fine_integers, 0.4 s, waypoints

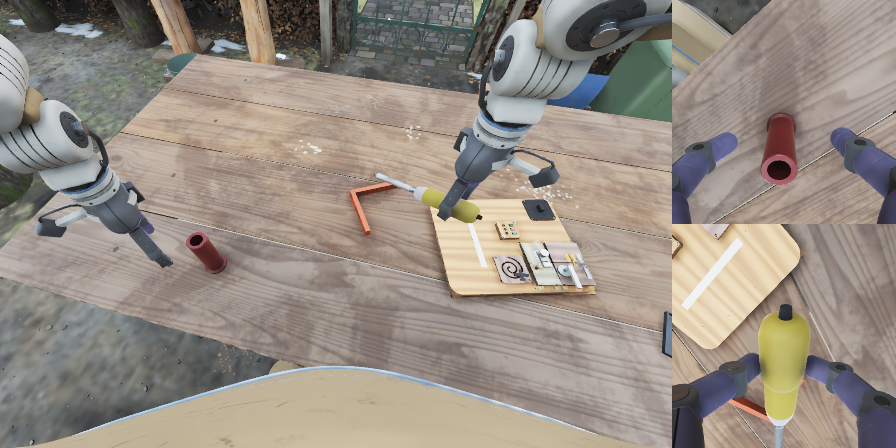R 377 -200 212, 0 -1 -100, -70 71 0, 27, tips 0 -23 145, 0 21 146. L 337 321 152, -1 0 -100, 76 65 -1, 70, tips 0 43 146, 0 -43 146. Base. Head 0 57. Camera 92 1 595, 54 0 -84, 0 -100 0
37708,-19988,21246,11896,-29029,57,2723,0,-2312,14533,0,2072,14614,33684,32061,15210,-13171,-28482,96,6964,0,4339,14627,0,-4285,14636,0,0,0,-12,9943

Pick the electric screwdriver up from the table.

37534,-20344,21827,10744,-29462,56,1275,0,897,13003,0,-2246,12015,33692,32056,15213,-13173,-28483,95,6991,0,4364,14628,0,-4299,14716,0,-3,0,-18,9943
